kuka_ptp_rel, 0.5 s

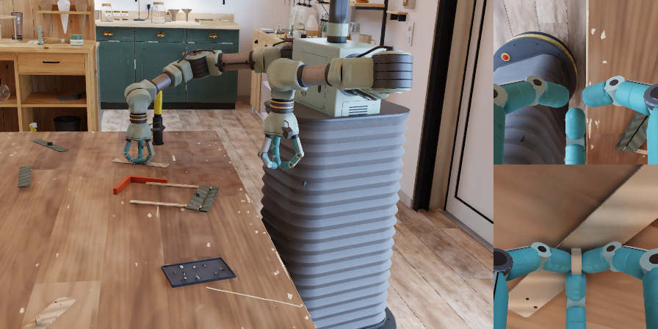R joints 82 48 -102 72 -114 84 113, 557 -382 7, 0 0 -100, 37 93 0, 7, tips 0 -12 133, 11 7 133, -9 5 132. L joints 116 62 -116 131 -112 96 49, 368 290 176, 0 0 -100, 97 22 0, 14, tips 0 15 133, 13 -8 133, -13 -8 133. Torso joints 319. Base. Camera 1088 1594 644, -41 -86 -30, -91 42 4

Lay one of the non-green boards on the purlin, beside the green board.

R: PTP_REL {A1 4.55, A2 0.30, A3 -0.74, A4 5.30, A5 -0.84, A6 4.14, A7 -2.22}
R: GRIP(3.6)
